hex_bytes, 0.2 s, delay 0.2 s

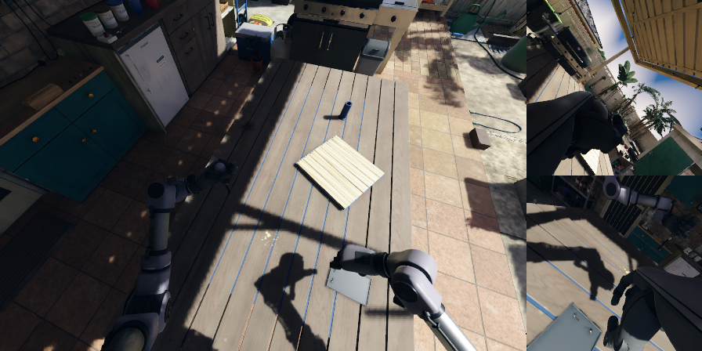R 269 709 49, -1 100 -1, -95 0 30, 7, tips 15 31 108, 22 62 110, 5 44 74, -11 40 66, -27 38 59. L -76 504 288, 93 -11 -35, -34 7 -94, 0, tips 35 -63 103, 21 -37 69, 5 -36 68, -11 -32 63, -26 -33 57. Base. Head 0 60. Camera 1568, 0 87 50, 100 0 0

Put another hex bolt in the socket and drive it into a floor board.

800800800800800800ED4800800800800800800800800800800800800800800800800800800800800800FFF8008008008008008008008008008008008008008008007147C0859800800
